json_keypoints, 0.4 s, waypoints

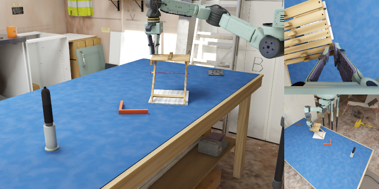R 779 190 226, -1 -2 -100, 98 20 -2, 12. Base. Camera -122 1554 529, 56 -77 -32, -81 -58 -1
{"arm": {"points": [781.0, 192.8, 345.9, 763.8, 186.6, 226.2, 795.1, 193.2, 225.7]}, "base": [0.0, 0.0, 0.000]}

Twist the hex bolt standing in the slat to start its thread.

{"arm": {"points": [782.0, 194.6, 345.5, 770.4, 180.5, 225.8, 793.7, 202.5, 225.3]}, "base": [0.1, 0.1, 0.000]}
